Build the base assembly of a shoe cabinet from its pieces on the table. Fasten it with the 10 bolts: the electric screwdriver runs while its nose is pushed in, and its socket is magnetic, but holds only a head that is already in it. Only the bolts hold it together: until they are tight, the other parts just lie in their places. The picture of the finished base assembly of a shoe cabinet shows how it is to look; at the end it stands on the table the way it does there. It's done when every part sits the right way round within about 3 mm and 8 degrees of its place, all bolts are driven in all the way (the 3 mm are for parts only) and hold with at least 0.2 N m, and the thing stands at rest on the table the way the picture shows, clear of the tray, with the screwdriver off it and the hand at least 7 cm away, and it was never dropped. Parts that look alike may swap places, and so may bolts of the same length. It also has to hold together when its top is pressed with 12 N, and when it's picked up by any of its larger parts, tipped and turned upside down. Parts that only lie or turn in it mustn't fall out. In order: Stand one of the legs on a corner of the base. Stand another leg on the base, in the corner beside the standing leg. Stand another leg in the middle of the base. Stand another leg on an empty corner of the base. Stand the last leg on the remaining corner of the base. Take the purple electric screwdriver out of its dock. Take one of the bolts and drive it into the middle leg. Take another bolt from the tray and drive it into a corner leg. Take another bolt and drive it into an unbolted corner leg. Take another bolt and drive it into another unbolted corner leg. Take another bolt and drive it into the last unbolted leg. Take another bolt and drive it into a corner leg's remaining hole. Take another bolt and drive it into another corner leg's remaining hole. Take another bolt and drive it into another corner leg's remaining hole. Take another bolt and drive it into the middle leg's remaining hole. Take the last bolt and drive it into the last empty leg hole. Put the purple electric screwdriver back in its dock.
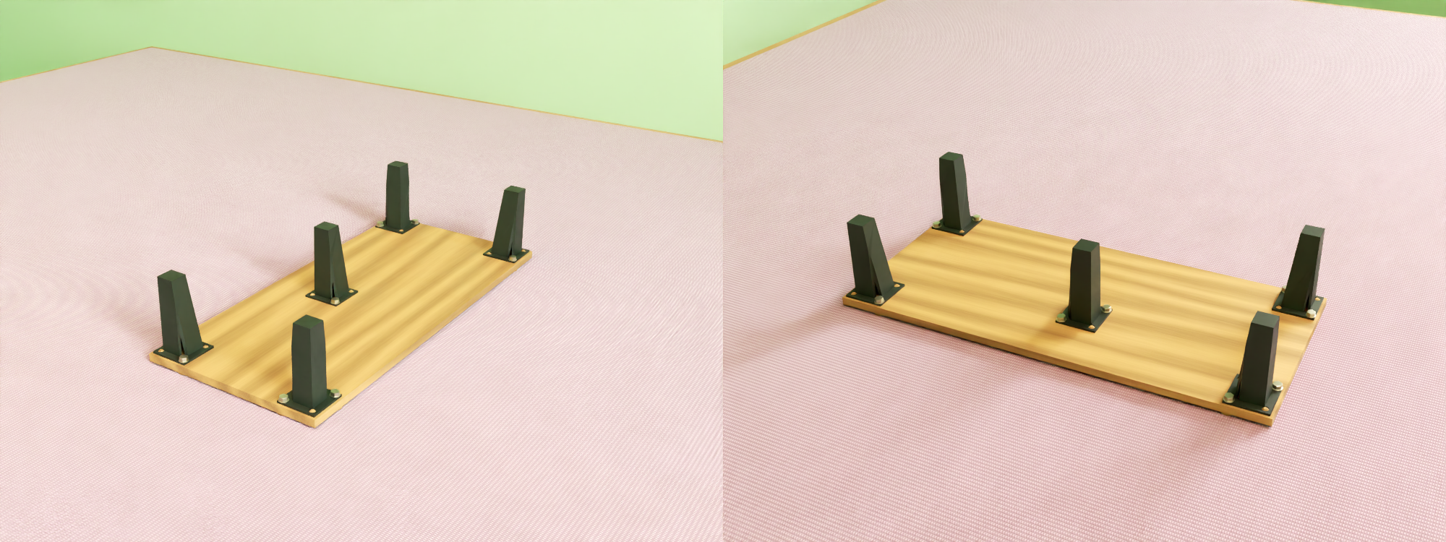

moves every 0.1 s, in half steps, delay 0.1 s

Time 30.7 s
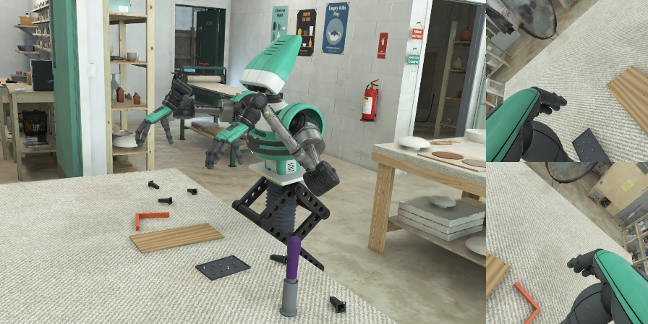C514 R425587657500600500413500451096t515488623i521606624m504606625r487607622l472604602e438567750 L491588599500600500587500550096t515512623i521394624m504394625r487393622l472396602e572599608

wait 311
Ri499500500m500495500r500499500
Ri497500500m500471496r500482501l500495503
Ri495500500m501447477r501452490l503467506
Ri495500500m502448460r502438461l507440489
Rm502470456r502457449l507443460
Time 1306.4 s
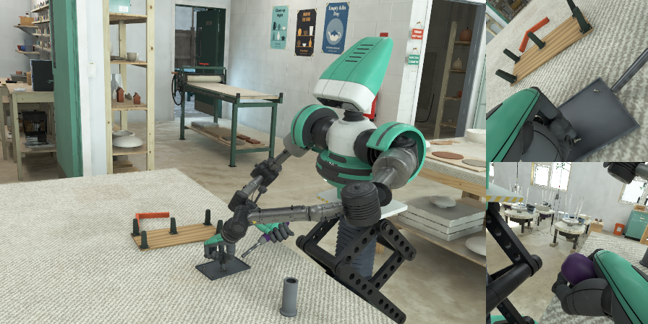C514 R549657608560580502551464422000t535562603i520535571m505536568r491533563l478531560e530625703 L494663567501600500561499421000t521456581i517453624m506457574r490460566l478461560e584591525

L508492488
L506496488
L508498490
L510500490498500500500
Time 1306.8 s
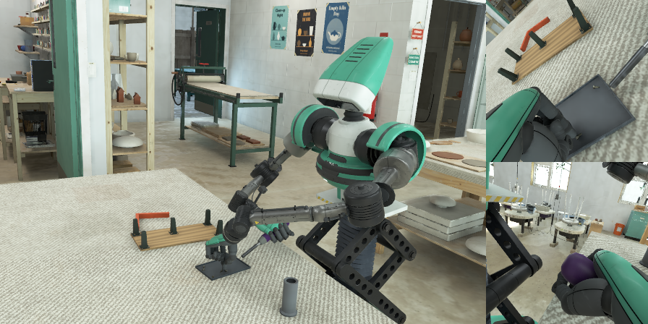C514 R549657608560580502551464422000t535562603i520535571m505536568r491533563l478531560e530625703 L495662565501600500561499421000t521456581i517453624m506457574r490460566l478461560e586591524

L510502492
L510502494
L510502498
L512500498
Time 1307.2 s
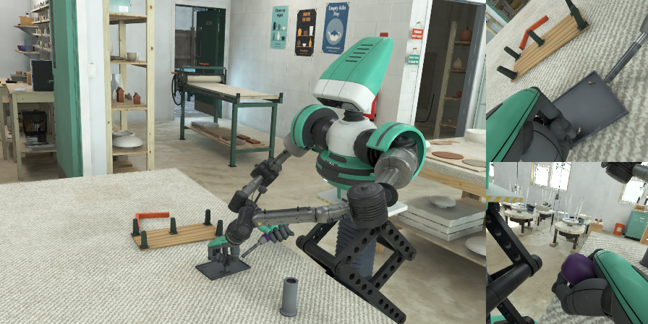C514 R549657608560580502551464422000t535562603i520535571m505536568r491533563l478531560e530625703 L497662563501600499561499421000t521456581i517453624m506457574r490460566l478461560e587591523

L512500500
Rr499511491 L512498504
L512498508
L512498508
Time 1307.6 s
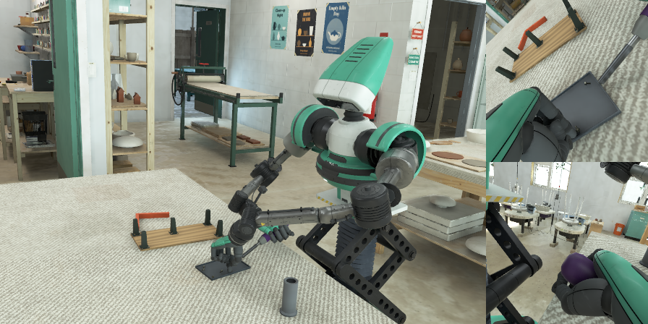C514 R549657608560580502551464422000t535562603i520535571m505536568r491532563l478531560e530625703 L500662564501600499561499421000t521456581i517453624m506457574r490460566l478461560e590590521

L510500510
L508500512
Rr499512492 L506500510
L502500508
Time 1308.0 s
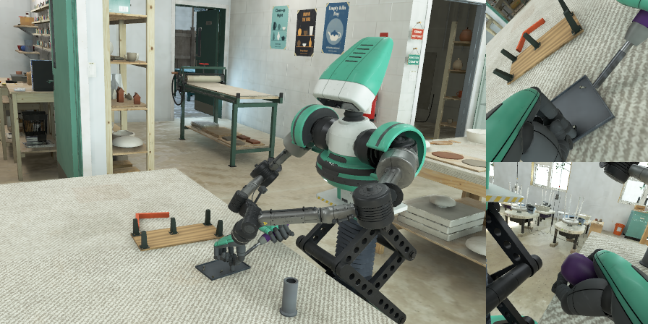C514 R549657608560580502551464422000t535562603i520535571m505536568r491532563l478531560e530625703 L501662566501600499561499421000t521456581i517453624m506457574r490460566l478461560e590590521

L500500506
L500500506
hold
L502498502
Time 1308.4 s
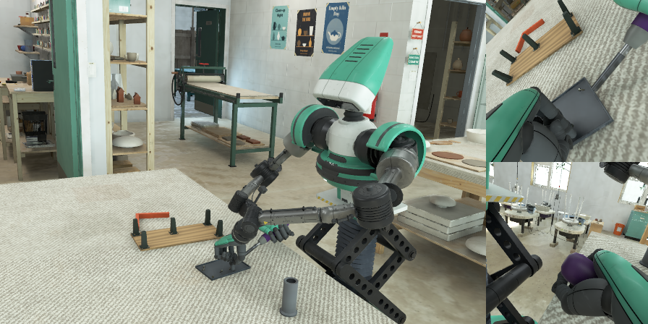C514 R549657608560580502551464422000t535562603i520535571m505536568r491532563l478531560e530625703 L502663567501600499561499421000t521456581i517453624m506457574r490460566l478461560e590590521

L502492498
L500482494
L491468484
L481454473e494478496
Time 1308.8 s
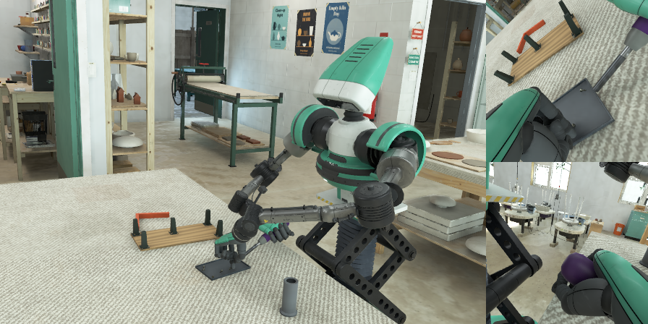C514 R549657608560580502551464422000t535562603i520535571m505536568r491532563l478531560e530625703 L501660566501600499561499421000t521456581i517453624m506457574r490460566l478461560e591590520

L471446459
L466444453
L466446451
L468450453
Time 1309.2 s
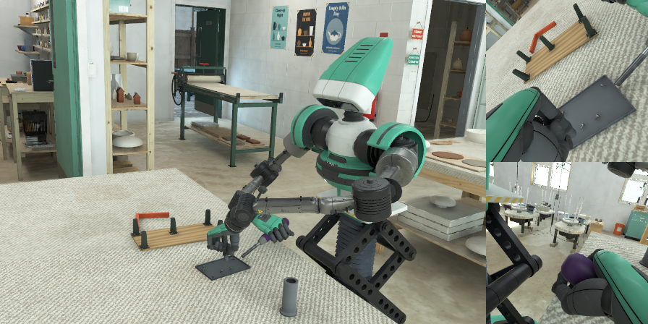C514 R549657608560580502551464422000t535562603i520535571m505536568r491532563l478531560e530626703 L494648556501600499561499421000t521456581i517453624m506457574r490460566l478461560e588585521

L477462465
L485476478
Ri502510483 L494490490
L500496496
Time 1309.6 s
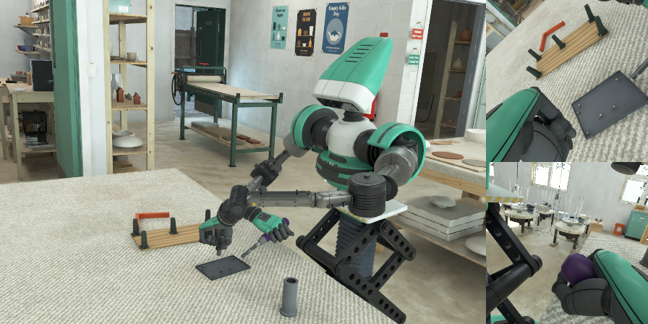C514 R549657608560580502551464422000t535562603i520535571m505536568r491532563l478531560e530626703 L491643551501600499561499421000t521456581i517453624m506457574r490460566l478461560e585583522

hold
hold
hold
hold
hold
hold
hold
hold
hold
Rm501509488
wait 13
Rm501509489
hold
hold
hold
hold
hold
hold
Rr498511492
hold
hold
hold
hold
hold
hold
hold
hold
hold
Rr499512492
hold
hold
hold
hold
Rm500509489
hold
hold
hold
hold
Rm501509489r499511491
hold
hold
hold
hold
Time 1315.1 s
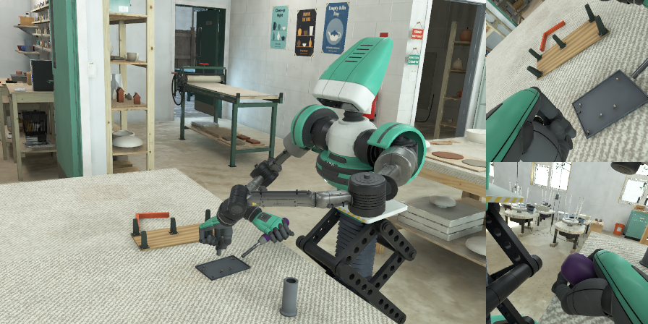C514 R549657608560580502551464422000t535562603i519535571m505536568r491532563l478531560e530626703 L491643550501600499561499421000t521456581i517453624m506457574r490460566l478461560e586583522

Ri501510484
Rr499512492
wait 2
L500502504
Ri502510484 L498512512
L499524524
L499540540e492512508
L498554552
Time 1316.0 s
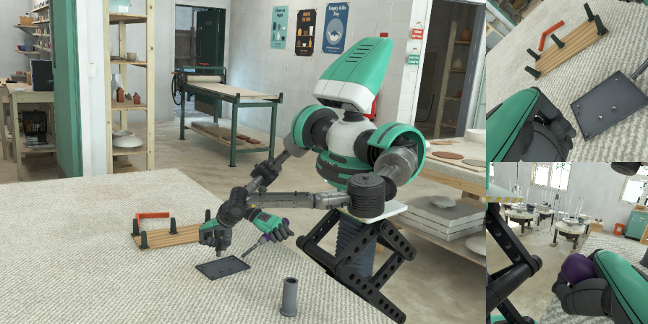C514 R549657608560580502551464422000t535562603i520535571m505536568r491532563l478531560e530626703 L491646554501600499561499421000t521456581i517453624m506457574r490460566l478461560e584585523

L496562558
L496558552
L497548532
L500536512
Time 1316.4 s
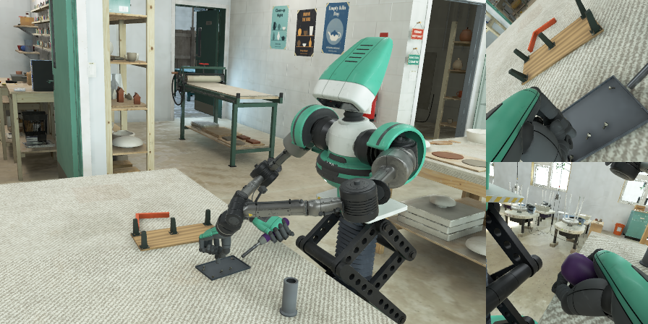C514 R549657608560580502551464422000t535562603i520535571m505536568r491532563l478531560e530626703 L490657564501600499561498421000t521456581i517453624m506457574r490460566l478461560e582589526

L504520500e502504502
L508508498
L508502498
L510502500
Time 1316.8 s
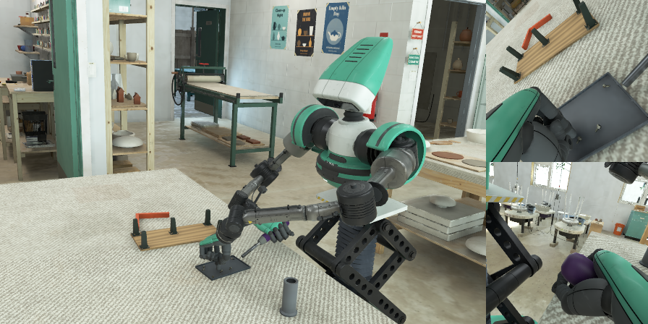C514 R549657608560580502551464422000t535562603i520535571m505536568r491532563l478531560e530625703 L491662565501600499561499421000t521456581i517453624m506457574r490460566l478461560e582591527

L506500498
L504500498
hold
L502496500
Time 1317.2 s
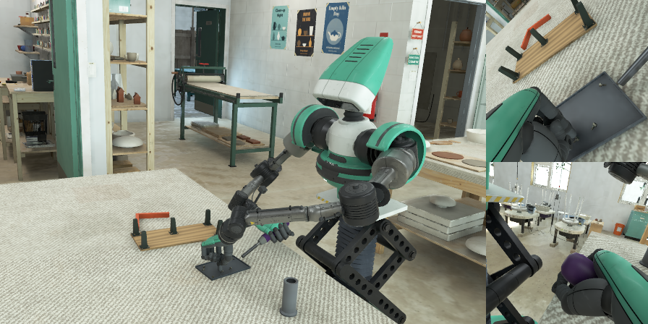C514 R549657608560580502551464422000t535562603i520535571m505536568r491532563l478531560e530626703 L492663565501600499561499421000t521456581i517453624m506457574r490460566l478461560e583591526

L498486500
Rl499510488 L496472494
Rm501509489 L497452478
L499438458
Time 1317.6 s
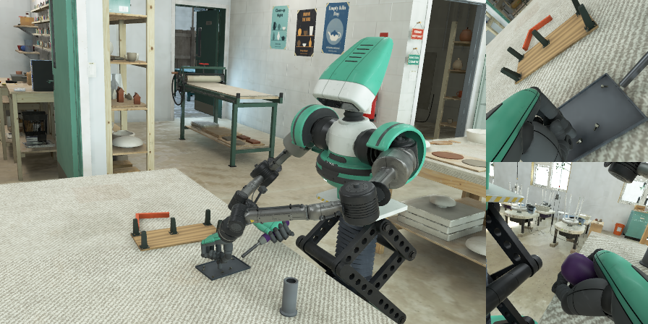C514 R549657608560580502551464422000t535562603i520535571m505536568r491532563l478531560e530626703 L491660564501600499561499421000t521456581i517453624m506457574r490460566l478461560e583590526

L496430448
L496438448502500500500e506470488
L497454460
L499472474
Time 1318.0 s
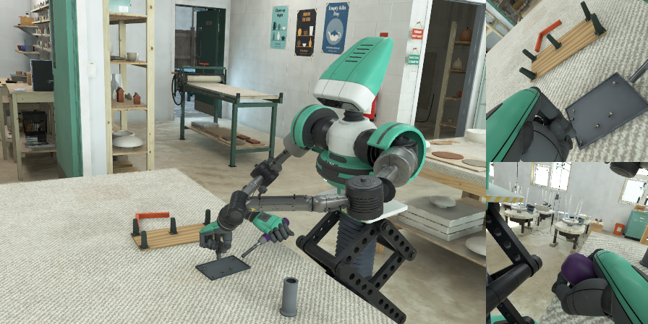C514 R549657608560580502551464422000t535562603i520535571m505536568r491532563l478531560e530626703 L491646554500600500561500421000t521456581i517453624m506457574r490460566l478461560e585584522

L500486490
Rl500511489 L500496498
hold
hold
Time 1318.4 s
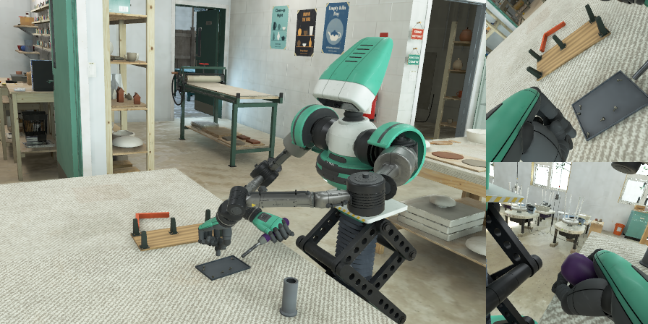C514 R549657608560580502551464422000t535562603i520535571m505536568r491532563l478531560e530626703 L490643551500600500561499421000t521456581i517453624m506457574r490460566l478461560e585583522

hold
hold
hold
hold
hold
hold
hold
hold
hold
hold
Ri502510483
hold
hold
hold
hold
hold
hold
hold
hold
hold
hold
hold
hold
hold
hold
hold
hold
hold
Rr498511492
hold
hold
hold
hold
hold
hold
hold
hold
Rr499512492
hold
hold
hold
hold
hold
hold
hold
Ri502510484
hold
hold
hold
Rr499511491
hold
hold
hold
hold
hold
Rr499512492
hold
hold
hold
hold
hold
hold
hold
hold
hold
hold
hold
hold
hold
hold
hold
hold
hold
hold
hold
hold
hold
hold
hold
hold
Ri502510483
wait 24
Rl499510489
hold
Ri501510484
hold
hold
Rr498511492
hold
hold
Rm501509488
hold
hold
Ri502510483l500511489
hold
Rr499512492
hold
hold
hold
hold
hold
hold
hold
Rr499511491
hold
hold
Rm501509489
Ri502510484
hold
Rr499512492
hold
hold
hold
hold
hold
hold
hold
hold
R498494496500502500500
R496490488500504496500
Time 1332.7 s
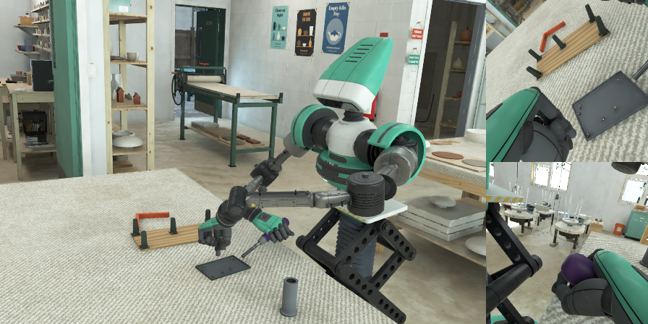C514 R549657608560580502551464422000t535562603i520535571m505536568r491532563l478532560e530626703 L490644552501600500561499421000t521456581i517453624m506457574r490460566l478461560e585583522

R489482472498508488500
R484474452497514482500
R480466439495518476500
R478462435495522472500
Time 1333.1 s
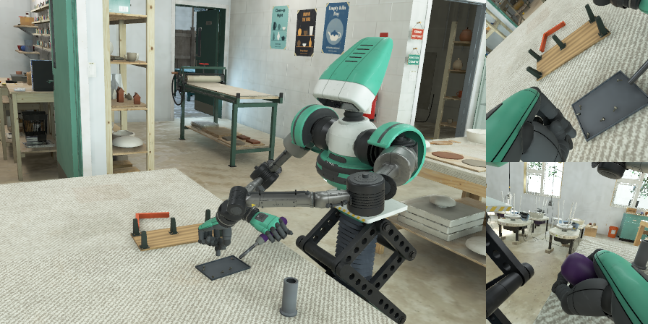C514 R547654602567575498543459420000t535562603i520535571m505536568r491532563l478532560e530627699 L490644552501600500561499421000t521456581i517453624m506457574r490460566l478461560e585583522

R476462435493522470500
R476462433491522472500l500510488
R480470439489520476500
R484482450491516482500
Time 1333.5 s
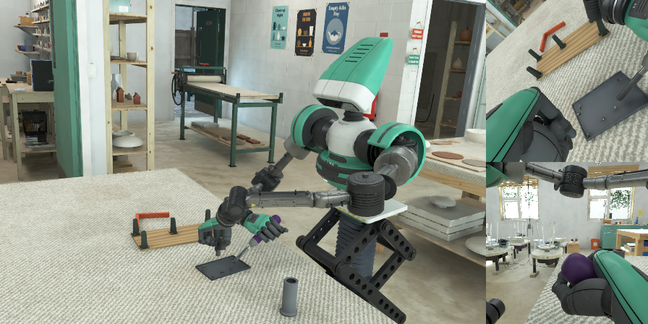C514 R542646588580558484521449417000t535562603i520535571m506536568r491532563l478531560e532631690 L490644552501600500561499421000t521456581i517453624m506457574r490460566l478461560e585583522

R487498468494510488500
R489508482
R492512492
R494510496
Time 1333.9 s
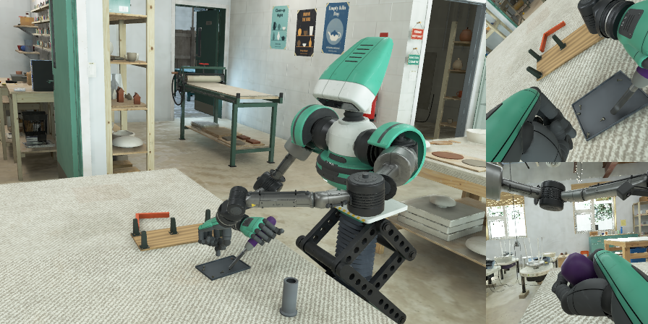C514 R539645580584549475509443418000t535562603i520535571m506536568r491532563l478531560e534633683 L490644552501600500561499421000t521456581i517453624m506457574r490460566l478461560e585583522

R496506498500502502500
hold
hold
hold
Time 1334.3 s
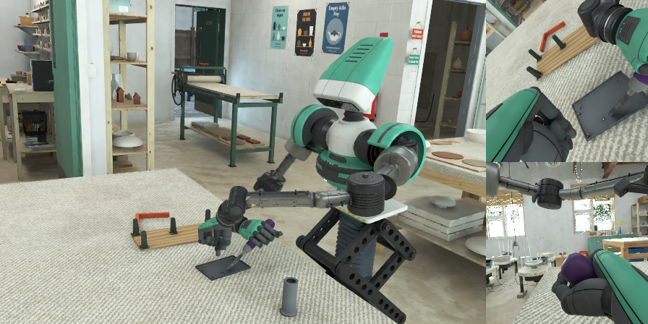C514 R538646579583549474509443418000t535562603i520535571m506536568r491532563l478531560e534633683 L490644552501600500561499421000t521456581i517453624m506457574r490460566l478461560e585583522

hold
hold
hold
Rl500511489
hold
hold
hold
hold
hold
hold
hold
hold
Rl499510489
Ri502510483
hold
hold
hold
hold
hold
hold
hold
hold
hold
hold
hold
hold
hold
hold
Rl500511489
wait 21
R500498500
R498496500502502500500
R498494498
R496492500500502500500r498511492
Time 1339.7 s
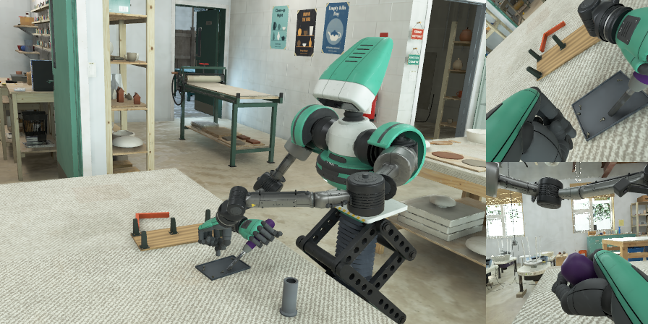C514 R538646579583550474508444418000t535562603i520535571m506536568r491532563l478532560e534633683 L490644552501600500561499421000t521456581i517453624m506457574r490460566l478461560e585583522

R494492500i502510484
R494494498
R494496496m500509489l499510489
R494498496
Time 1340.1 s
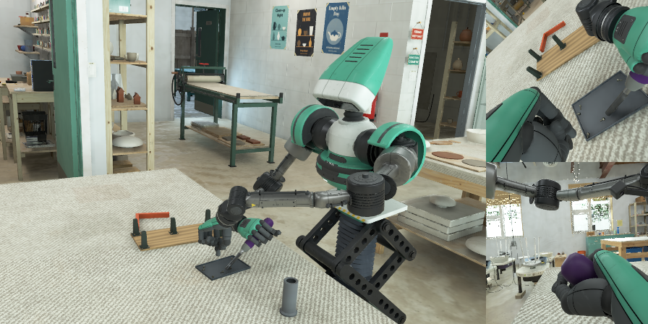C514 R537645579583549474507443418000t535562603i520535571m505536568r490532563l478532560e533633683 L490644552501600500561499421000t521456581i517453624m506457574r490460566l478461560e585583522

R494498498
R494500498
R496502496e492494498
R496502496m501509489
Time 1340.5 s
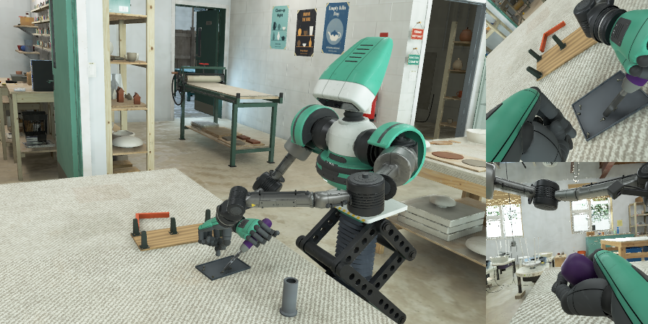C514 R536645578583549474507443418000t535562603i520535571m505536568r490532563l478531560e533632682 L490644552501600500561499421000t521456581i517453624m506457574r490460566l478461560e585583522

R496502498r499512492
R494502498
R490502494
R482500491
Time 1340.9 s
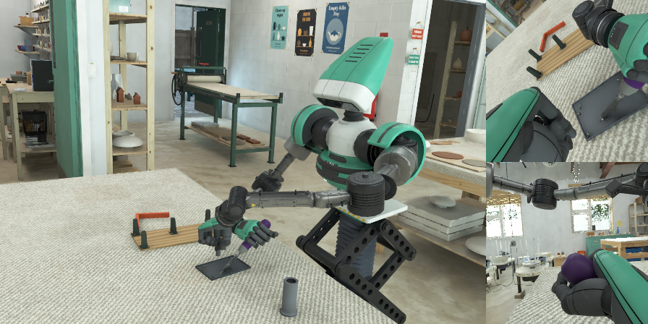C514 R534646577583549473508443418000t535562603i520535571m505536568r491533563l478531560e531632681 L490644552500600500561499421000t521456581i517453624m506457574r490460566l478461560e585583522

R476500487
R473500485l500511489
R479502485500500502500r499511491
R490510492498500506500
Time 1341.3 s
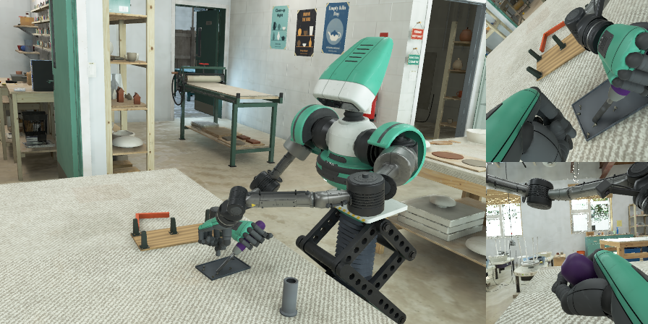C514 R530646575583550473508443418000t535562603i520535571m505536568r491533563l478531560e530630677 L490644552501600500561499421000t521456581i517453624m506457574r490460566l478461560e585583522

R500516498494500510500
R504520502494500512500
R504520504494500510500
R504516504494500508500
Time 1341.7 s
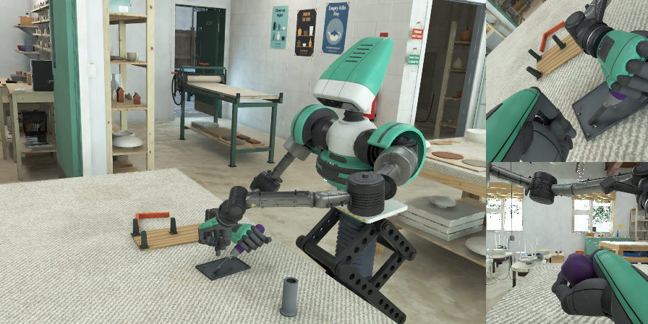C514 R529650574578555471513440421000t535562603i520535571m505536568r491532563l478532560e530630676 L490644552500600500561499421000t521456581i517453624m506457574r490460566l478461560e585583522

R504512504496500506500
R502506500498500504500r499512492
hold
R498498498
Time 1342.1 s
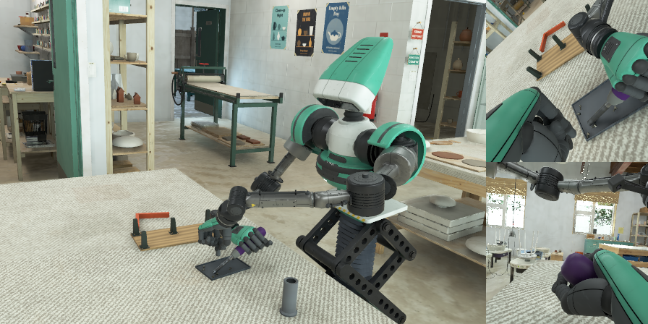C514 R530652574576558470515439422000t535562603i520535571m505536568r491532563l478532560e531631676 L490644552501600500561499421000t521456581i517453624m506457574r490460566l478461560e585583522

hold
R498498500m501509489
hold
hold
hold
Ri501510483
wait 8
Ri502510484
R498504504510494508500
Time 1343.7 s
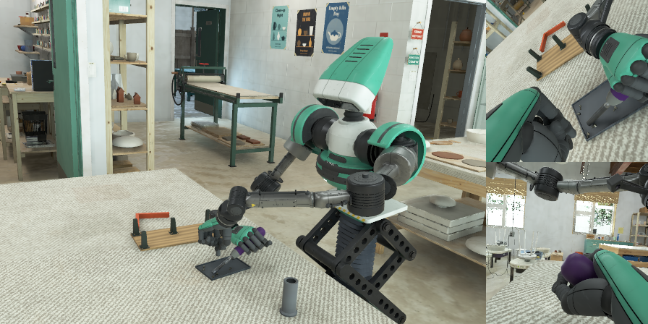C514 R529652574576557470515439422000t535562603i519535571m505536568r491532563l478532560e531631676 L490644552501600500561499421000t521456581i517453624m506457574r490460566l478461560e585583522

R496508508519486515500
R496506508516488511500
R498502504506496504500
R502498496492506494500
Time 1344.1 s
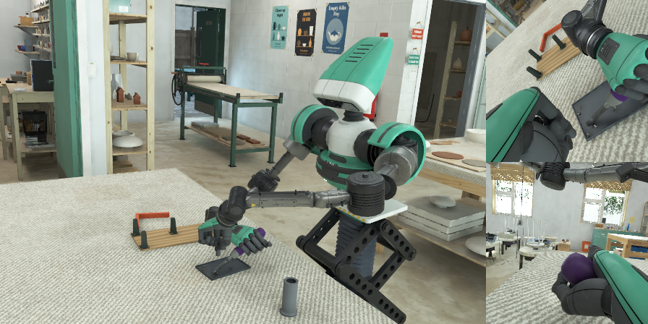C514 R529654576574565480524447419000t535562603i520535571m505536568r491533563l478532560e527628675 L490644552501600500561499421000t521456581i517453624m506457574r490460566l478461560e585583522

R504494490480514487500
R506490486473518483500
R503490484473520483500
R502492490484514487500
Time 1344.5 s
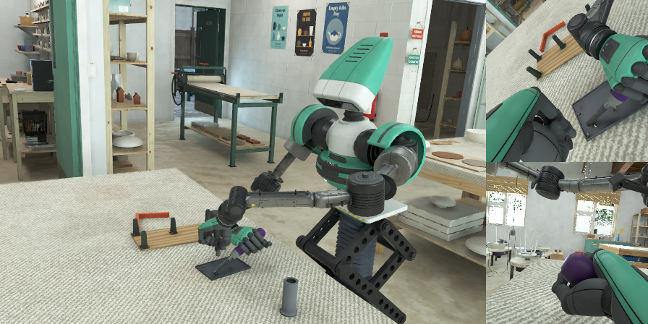C514 R529652573576554464512434425000t535562603i520535571m505536568r491533563l478532560e534633676 L490644552501600500561499421000t521456581i517453624m506457574r490460566l478461560e585583522

R502496496494504494500
R500502504508492506500
R500506510520486513500e466478501
R500504510518490511500
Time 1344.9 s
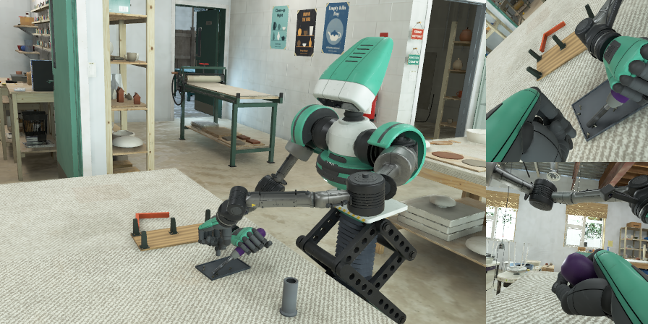C514 R530652572576551461509432427000t535562603i520535571m505536568r491533563l478532560e534633675 L490644552500600500561499421000t521456581i517453624m506457574r490460566l478461560e585583522

R506502510
R518500513498498506500
R529500519492500512500
R531498521490500514500
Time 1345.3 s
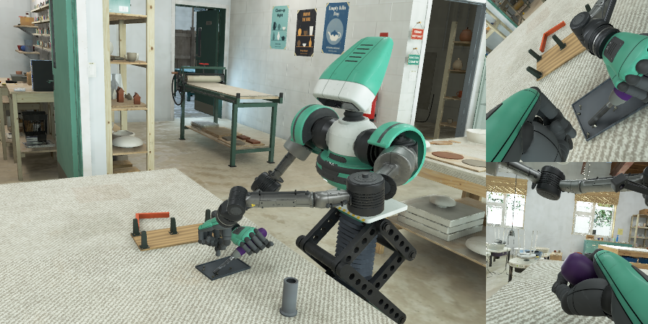C514 R531653575575559469517438423000t535562603i520535571m505536568r491533563l478532560e531631678 L490644552501600500561499421000t521456581i517453624m506457574r490460566l478461560e585583522

R527498519492500512500
R516498511496500508500
R506500504498500504500i502510483
Rl499510488
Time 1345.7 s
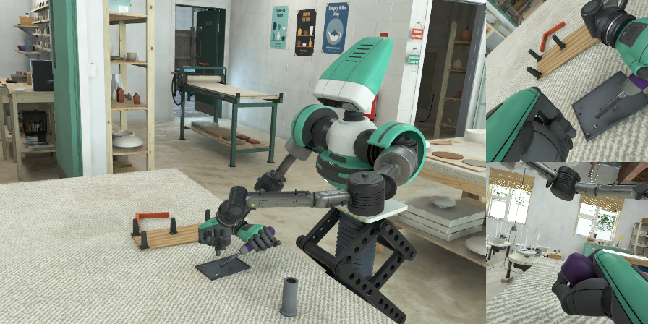C514 R536653578570563465521436426000t535562603i520535571m505536568r491533563l478532560e534633684 L490644552501600500561499421000t521456581i517453624m506457574r490460566l478461560e585583522

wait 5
Rl500511489
hold
hold
hold
hold
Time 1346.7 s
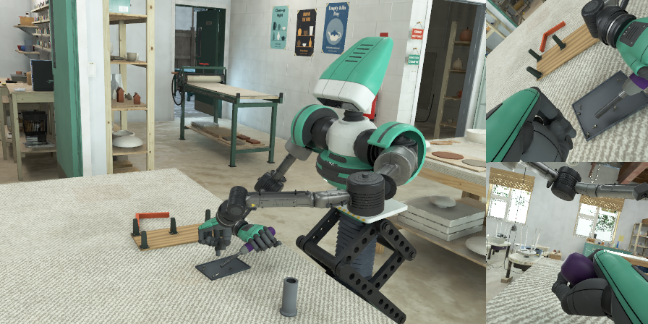C514 R536653578570563465521435427000t536562603i520535571m505536568r490532563l478531560e534633684 L490644552501600500561499421000t521456581i517453624m506457574r490460566l478461560e585583522

hold
hold
hold
hold
hold
hold
hold
hold
hold
hold
hold
hold
hold
hold
hold
hold
hold
hold
hold
hold
hold
hold
hold
Ri502510484
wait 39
Ri502510483
hold
hold
hold
hold
hold
hold
hold
hold
hold
hold
hold
hold
hold
hold
hold
hold
hold
hold
hold
hold
hold
Rr498511492
hold
hold
hold
hold
hold
hold
R500494502504498502500
R500486502512494500500
R498476502524490497500i501510484r499512492
R498468502540484495500
R498464502548482494500
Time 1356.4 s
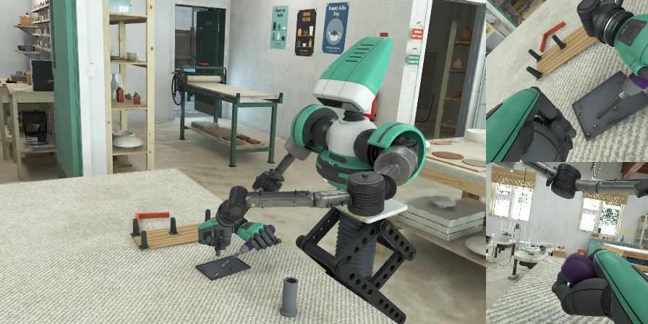C514 R536650579573565477524444421000t535562603i519535571m505536568r490532563l478531560e529630681 L490644552501600500561499421000t521456581i517453624m506457574r490460566l478461560e585583522

R498466500548480494500
R494480498536486497500
R492500496518492499500
R490514496
